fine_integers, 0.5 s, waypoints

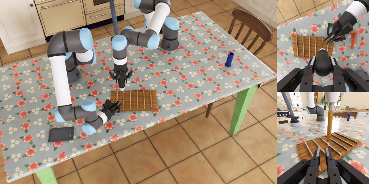R 525 -229 831, -53 82 -22, 84 54 0, 13. L 517 -184 1018, 0 -2 -100, -32 -95 2, 36. Camera 1603 -565 2151, -62 28 -73, 42 91 -1
52495,-22945,83059,-8877,-16194,-7090,1300,51720,-18421,101816,30813,-5018,97,3628

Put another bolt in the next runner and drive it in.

46630,-24458,81924,-13298,-18565,-6851,0,51942,-18460,99931,30570,-5947,280,2705
